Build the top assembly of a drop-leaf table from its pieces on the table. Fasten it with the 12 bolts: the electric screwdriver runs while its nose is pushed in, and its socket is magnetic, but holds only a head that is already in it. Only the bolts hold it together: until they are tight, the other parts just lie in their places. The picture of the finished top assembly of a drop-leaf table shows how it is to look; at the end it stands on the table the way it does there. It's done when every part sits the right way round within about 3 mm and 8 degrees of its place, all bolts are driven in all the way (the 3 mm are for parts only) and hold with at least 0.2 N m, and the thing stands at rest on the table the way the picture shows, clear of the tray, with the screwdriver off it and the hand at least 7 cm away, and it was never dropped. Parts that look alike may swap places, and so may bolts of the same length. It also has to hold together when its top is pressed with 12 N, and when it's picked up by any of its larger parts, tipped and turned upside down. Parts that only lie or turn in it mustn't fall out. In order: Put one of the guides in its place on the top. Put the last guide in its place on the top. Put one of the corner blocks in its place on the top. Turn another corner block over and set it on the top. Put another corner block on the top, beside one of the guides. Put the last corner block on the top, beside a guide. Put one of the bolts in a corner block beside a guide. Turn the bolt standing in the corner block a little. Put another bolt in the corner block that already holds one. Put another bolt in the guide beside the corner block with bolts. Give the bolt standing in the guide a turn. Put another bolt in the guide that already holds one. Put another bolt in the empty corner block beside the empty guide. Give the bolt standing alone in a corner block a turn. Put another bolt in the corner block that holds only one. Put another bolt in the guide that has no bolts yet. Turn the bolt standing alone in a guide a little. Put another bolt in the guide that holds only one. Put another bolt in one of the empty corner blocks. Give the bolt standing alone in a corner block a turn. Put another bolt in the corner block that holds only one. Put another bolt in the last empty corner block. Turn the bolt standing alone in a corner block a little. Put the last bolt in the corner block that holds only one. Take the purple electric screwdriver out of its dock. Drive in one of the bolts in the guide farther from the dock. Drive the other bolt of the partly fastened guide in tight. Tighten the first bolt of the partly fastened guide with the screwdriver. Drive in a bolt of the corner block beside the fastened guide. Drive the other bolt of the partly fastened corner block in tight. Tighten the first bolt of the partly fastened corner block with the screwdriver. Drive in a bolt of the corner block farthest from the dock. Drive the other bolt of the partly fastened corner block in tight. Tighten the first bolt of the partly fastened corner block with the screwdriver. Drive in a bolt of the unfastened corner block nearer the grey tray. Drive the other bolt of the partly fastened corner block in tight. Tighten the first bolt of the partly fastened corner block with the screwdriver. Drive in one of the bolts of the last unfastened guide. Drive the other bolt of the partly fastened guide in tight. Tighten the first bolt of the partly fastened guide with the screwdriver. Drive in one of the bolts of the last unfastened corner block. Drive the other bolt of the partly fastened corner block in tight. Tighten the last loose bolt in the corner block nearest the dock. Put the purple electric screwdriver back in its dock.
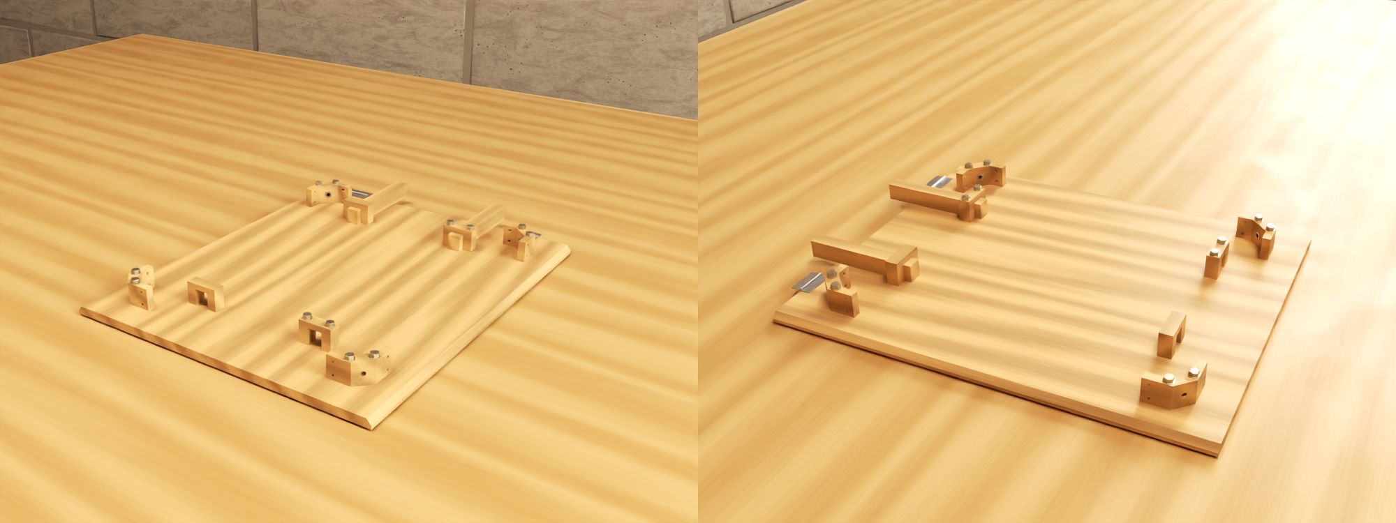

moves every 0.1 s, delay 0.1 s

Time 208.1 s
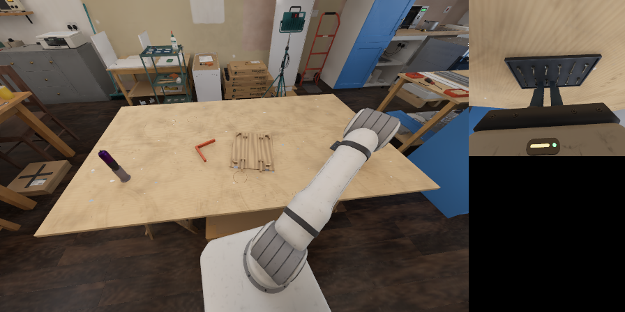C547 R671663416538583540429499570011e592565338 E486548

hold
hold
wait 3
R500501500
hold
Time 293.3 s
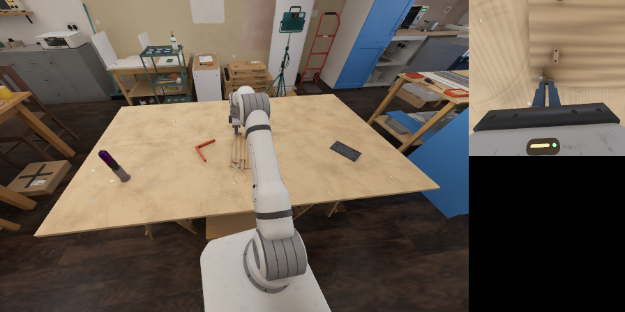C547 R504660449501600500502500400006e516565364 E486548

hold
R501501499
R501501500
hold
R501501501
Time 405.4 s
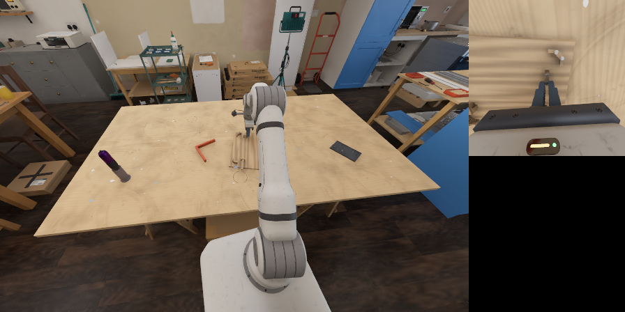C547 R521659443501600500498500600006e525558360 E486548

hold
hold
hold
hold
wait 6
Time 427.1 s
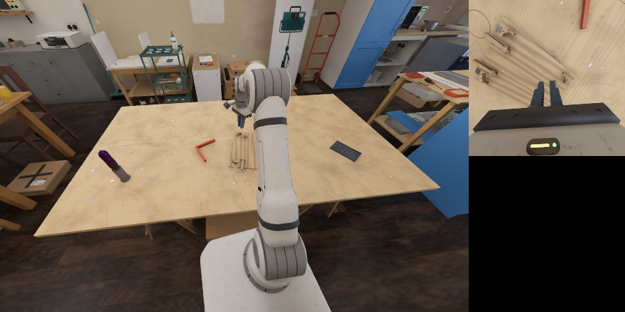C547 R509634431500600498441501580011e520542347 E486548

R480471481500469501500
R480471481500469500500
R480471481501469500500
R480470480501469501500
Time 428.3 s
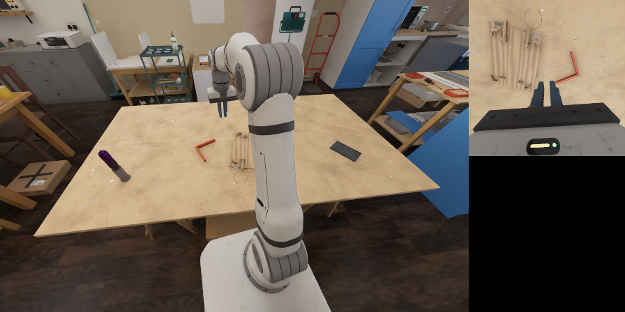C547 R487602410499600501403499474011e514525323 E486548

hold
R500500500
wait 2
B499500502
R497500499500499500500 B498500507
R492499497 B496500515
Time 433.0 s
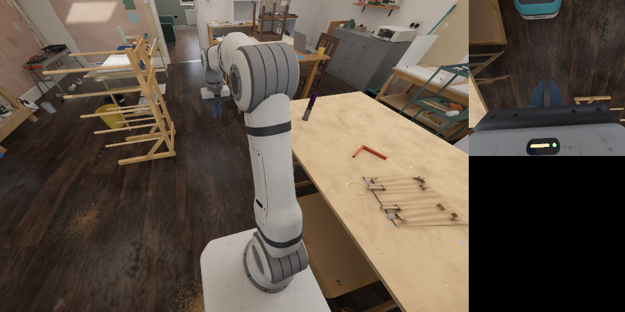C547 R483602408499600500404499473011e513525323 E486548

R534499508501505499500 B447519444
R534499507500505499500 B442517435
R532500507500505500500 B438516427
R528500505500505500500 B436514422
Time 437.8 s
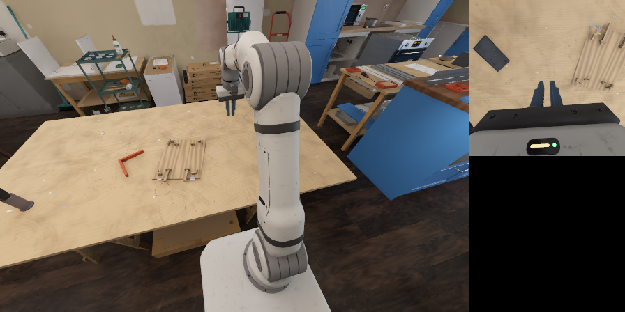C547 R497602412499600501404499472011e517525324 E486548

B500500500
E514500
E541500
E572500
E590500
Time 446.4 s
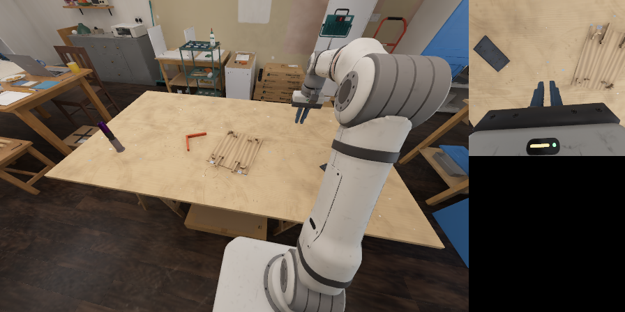C547 R572602397500600501401499516011e554525308 E510548

R510507496499489503497
R514512495499485505500
R519518493499479507500
R523521493499475509500
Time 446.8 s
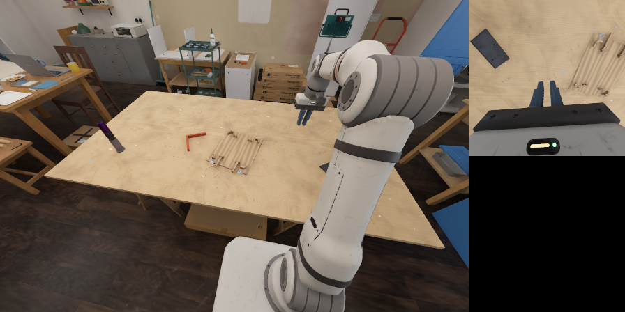C547 R576604396495600499400495501012e556526309 E510548

R525523492500473510500
R526523491501473510500
R527523491502472510500
R527523491503472511500
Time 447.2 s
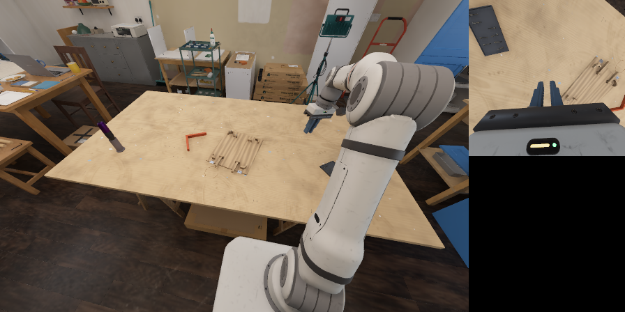C547 R586614392483598495408482466012e563529313 E510548

R526523492504472511500
R526523491504473511500
R526523491505473512500
R526524491506473512500
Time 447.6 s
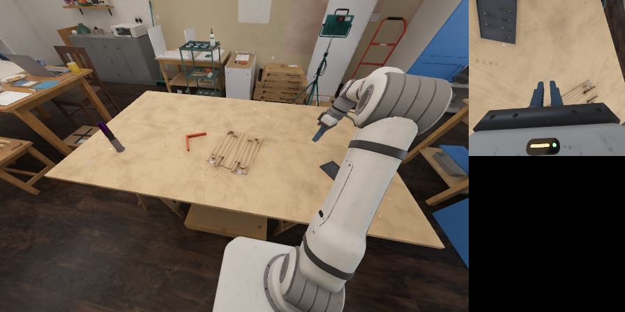C547 R595622390472596492428473436012e573535317 E510548

R526523491508474512500
R525523491508474513500
R526523491509474513500
R527524492510475513500
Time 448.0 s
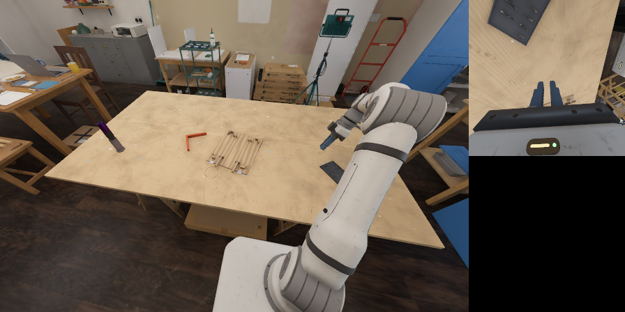C547 R607633386458590487466471410012e584544322 E510548

R526522491511476513500
R527522491511476514500
R525522492511478513500
R523521492511480512500
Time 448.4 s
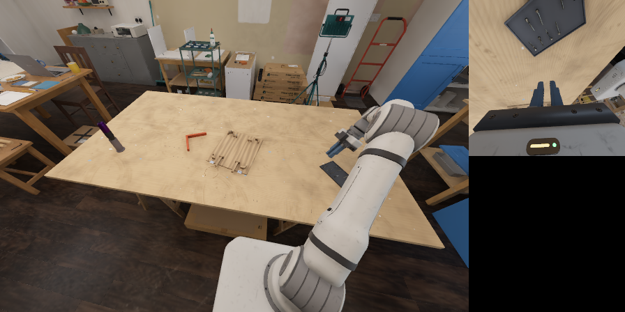C547 R618642382447583483504483402012e595556326 E510548

R518520493509484510500
R514521495507488508500
R508522498505493505500
R504519499503496502500
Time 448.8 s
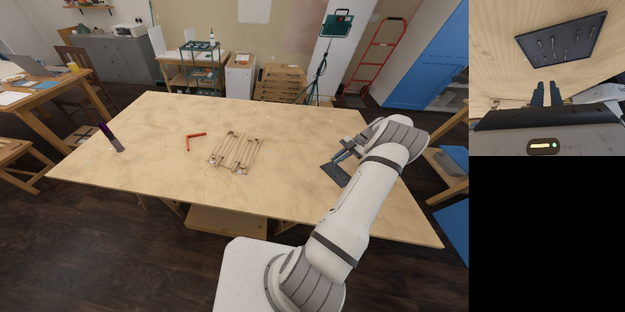C547 R626650380440578480527496404012e604569328 E510548

R501512499
hold
hold
hold
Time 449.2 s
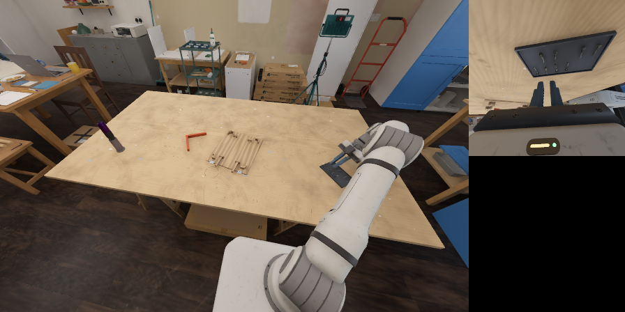C547 R627657380439577480532501405012e605572329 E510548

hold
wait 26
R500505500
R501514500499499500500
R501518500
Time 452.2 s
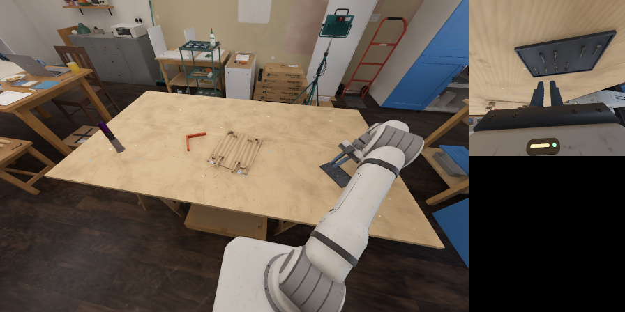C547 R627656380439577480532501405012e606573329 E510548

R501516501500499500500
R501512500
R500510500
R500507500
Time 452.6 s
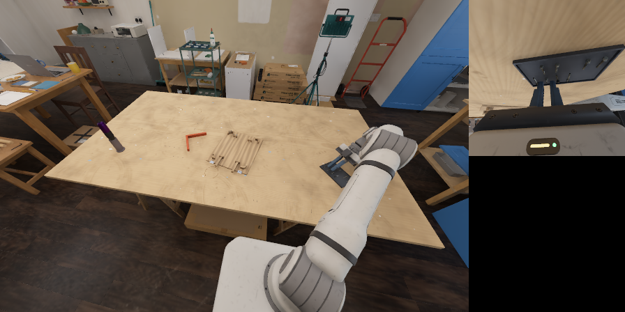C547 R628663380439577479533500406012e607577330 E510548

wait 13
R500501500
R501500500
R501501500
R501502500
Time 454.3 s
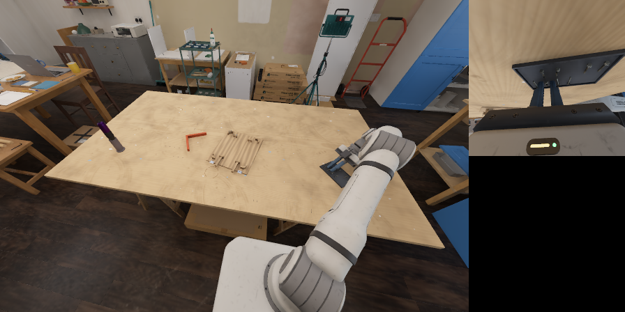C547 R628665380439576479533500406012e607578330 E510548

R501502500
hold
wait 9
R501502500500500500488
hold
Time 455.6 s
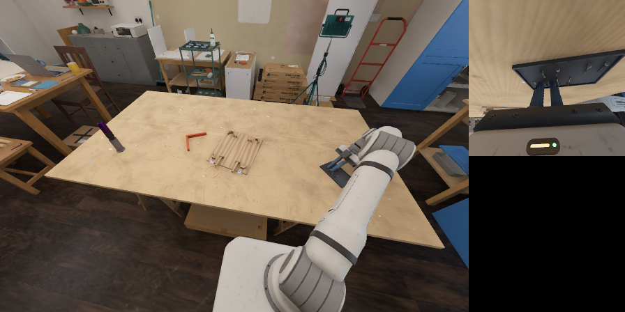C547 R628665380439576479533500406012e607578331 E510548

hold
hold
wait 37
R499499501
R497490501500500499500
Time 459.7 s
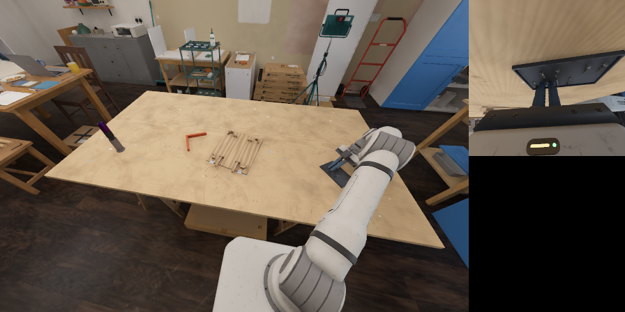C547 R628665380439576478533500406006e607579331 E510548

R490482502501500497500
R474483503501501493500
R458490505501501489500
R448496506501501487500
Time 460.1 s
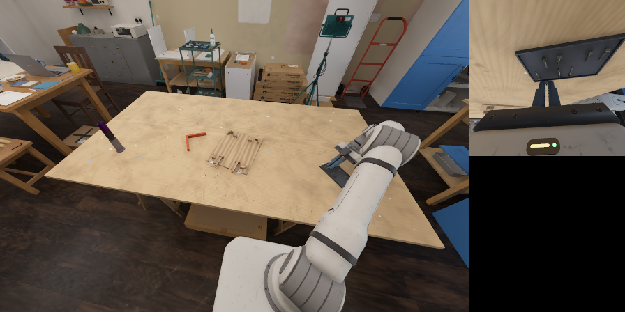C547 R623660381442579480533500405006e603570330 E510548

R446497507501501486500
R447498507502501486500
R446498507502501486500
R446498507502501486500
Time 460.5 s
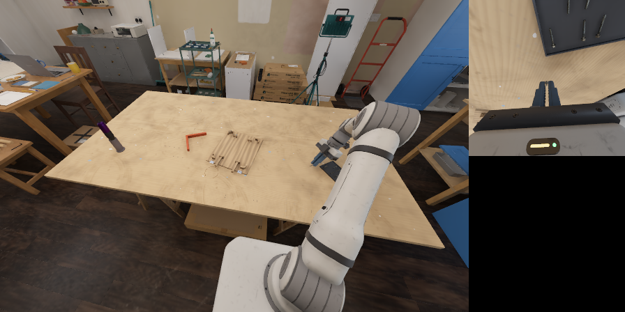C547 R602659383458589482531495405006e586553329 E510548

R446498507502502486500
R446498508502502486500
R446498508502502486500
R446497508502501486500
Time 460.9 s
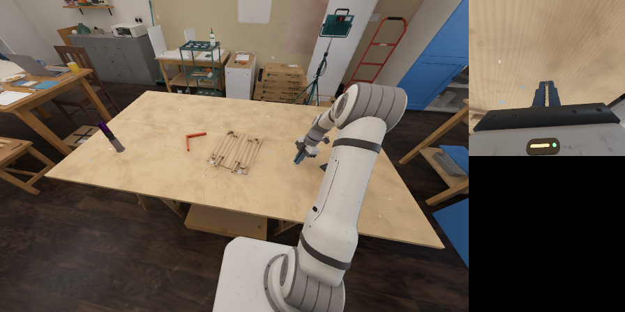C547 R580658386476596485527492404006e568542328 E510548

R446497507502501487500
R447497506503502487500
R447498506503502486500
R447497507503502486500
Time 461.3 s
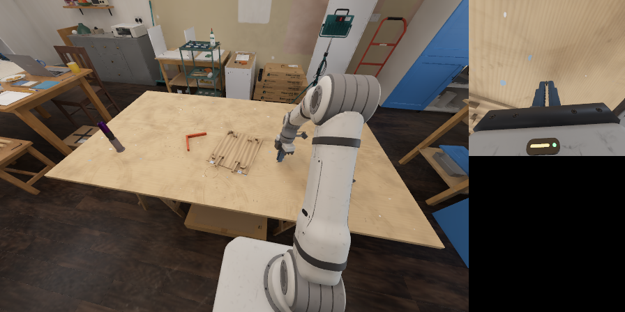C547 R558657389495599488523490403006e552537326 E510548

R446496508502501487500
R446496509503502487500
R446497508503502487500
R447496508503502486500
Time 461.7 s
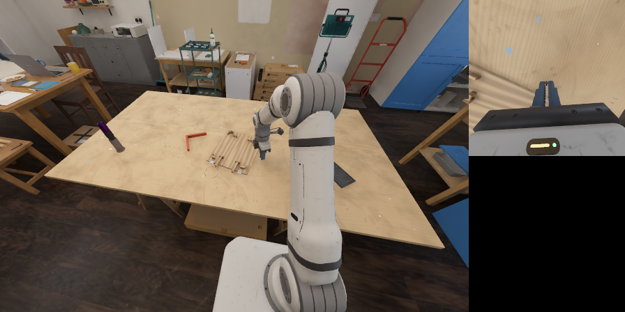C547 R536655392514599492519489402006e536538326 E510548

R447496508503501486500
R446496508503501487500
R446496507503502487500
R446495507504502486500
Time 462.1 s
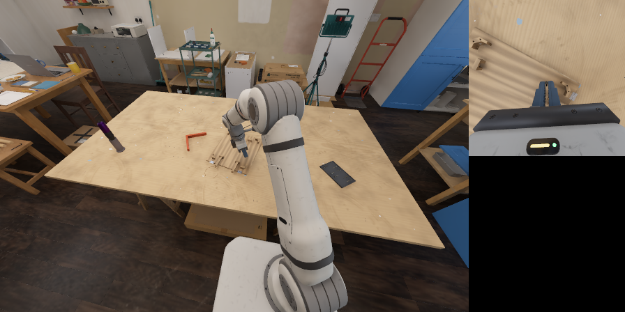C547 R514654396533594495515490402006e519543328 E510548

R446496507504501486500
R445496507504501487500
R446497508504501487500
R446497508504501486500
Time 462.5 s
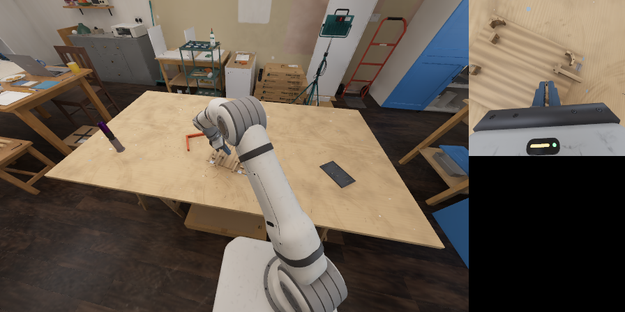C547 R492652398550586499511493401006e502554330 E510548

R447497507503501487500
R453499506503501488500
R463504505503501490500
R476510504
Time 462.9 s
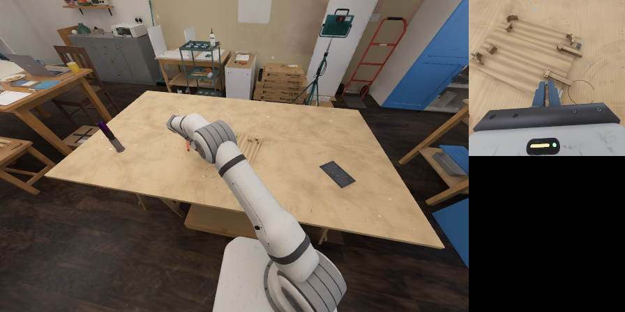C547 R470650401565576502508496400006e486573332 E510548

R488512502501500497500
R497508501
hold
hold
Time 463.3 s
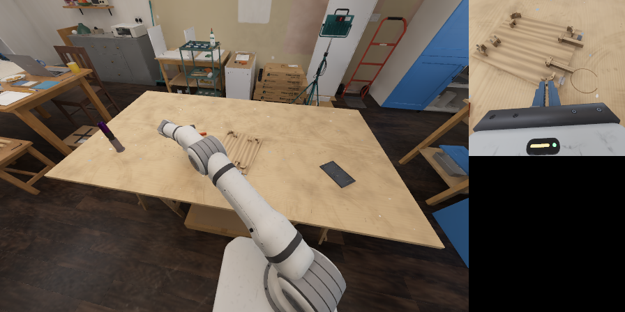C547 R464654402570572503507497400006e480585333 E510548

hold
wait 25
R501500500
R504499501499501500500
R508499501498502500500
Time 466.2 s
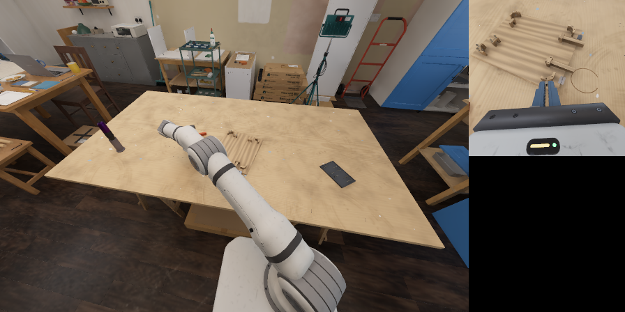C547 R464654402570572503508497400006e480585333 E510548

R510499501498502500500
R509500501498502500500
R507499500498502500500
R506500500498502500500
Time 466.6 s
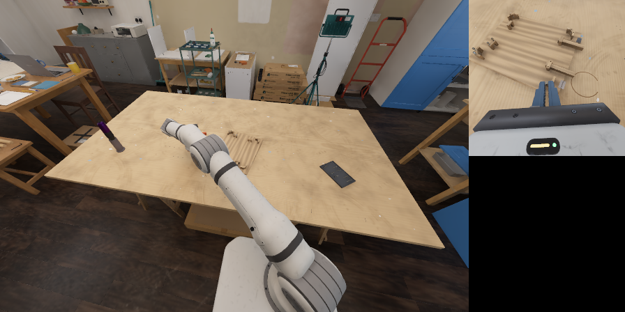C547 R467654403570572500505495400006e482585335 E510548

R504500500
R502502500
R500503500
hold
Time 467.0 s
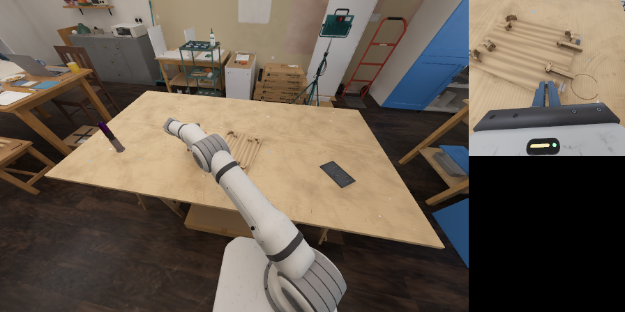C547 R469654403570572497503493400006e483585335 E510548

R500502500
hold
R500502500
R500502500
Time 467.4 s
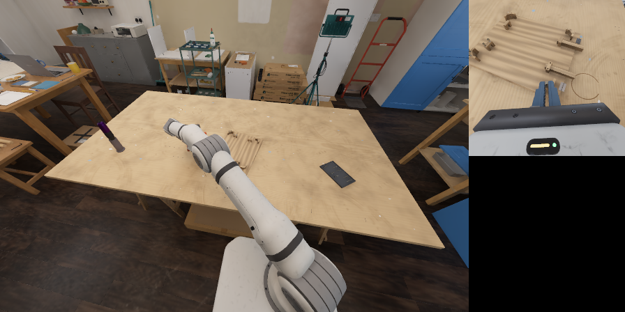C547 R469655403570572497503493400006e483585336 E510548

R500503500
R500503499
hold
hold
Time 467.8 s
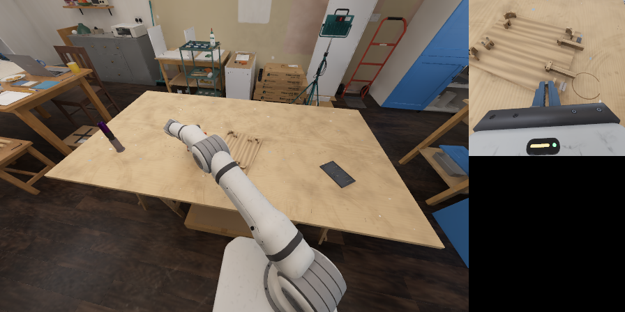C547 R469656403570572497503493400006e483586336 E510548

hold
hold
hold
hold
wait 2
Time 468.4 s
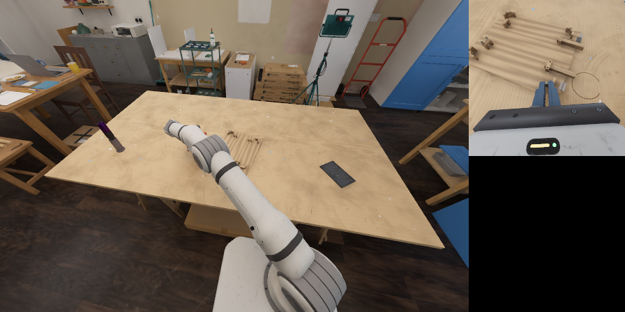C547 R469657402570572497503493400006e483586336 E510548

hold
hold
hold
R500500500
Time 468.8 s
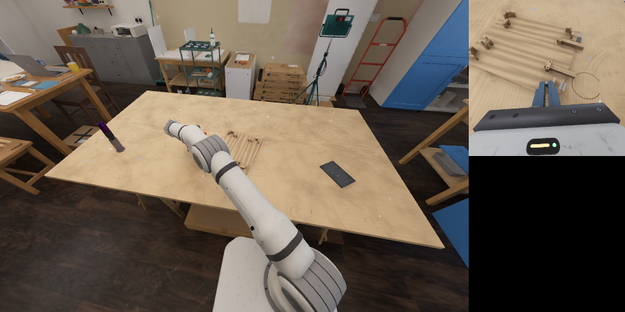C547 R469657402570572497503493400006e483586336 E510548

R500502500
R500504500
R500505500
R500505500500500500514
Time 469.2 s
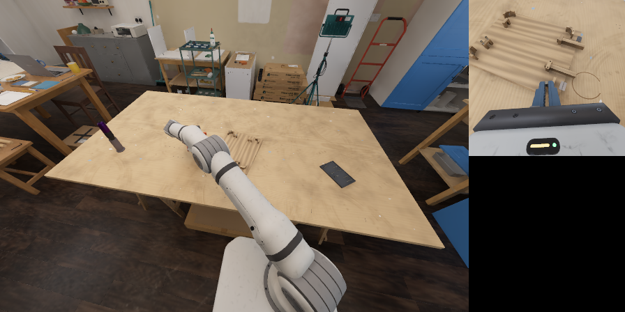C547 R469657403570572497503493400006e483586336 E510548

R500503500500500500507
hold
hold
R500499500
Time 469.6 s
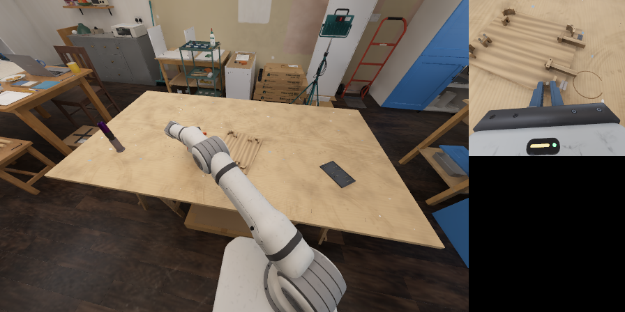C547 R469659403570572497503493400013e483587336 E510548

R500495500
R501491500500500501500
R500490500500500503500
R500492500500500506500
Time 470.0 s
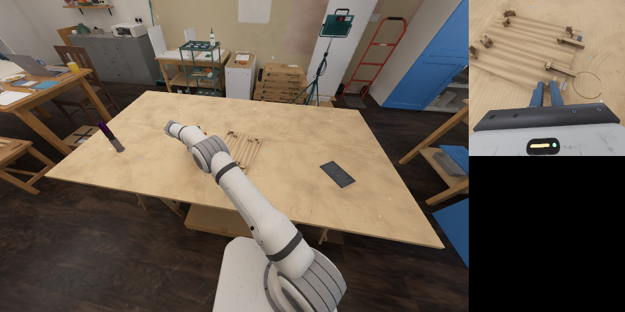C547 R469657403569572497503493400013e483586336 E510548

R500496500500499511500
R500498500501499516500
R499499499501499519500
R498500499500499519500
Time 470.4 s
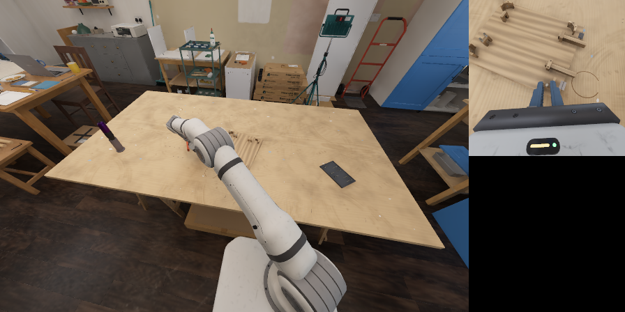C547 R469655403559581498505494400013e487576335 E510548

R499500500500499519500
R499500501500499519500
R500499500500499519500
R500500500500499519500
